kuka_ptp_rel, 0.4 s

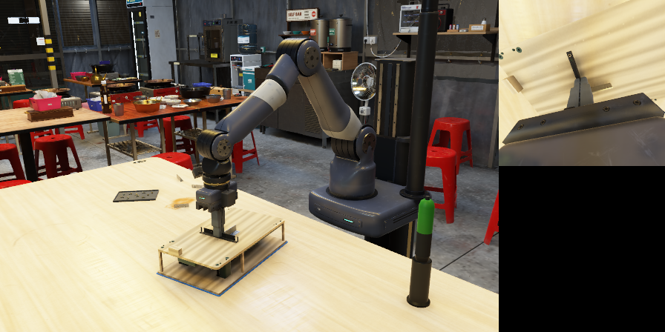R joints -1 47 71 0 61 73, 590 9 843, 1 0 -100, -95 -30 -1, 0. Torso joints 430. Base. Camera 1183 888 1332, -60 -75 -29, -78 63 -3

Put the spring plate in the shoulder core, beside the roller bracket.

PTP_REL {A1 0.11, A2 0.10, A3 -0.42, A4 0.23, A5 0.46, A6 -0.37}
GRIP(9.7)
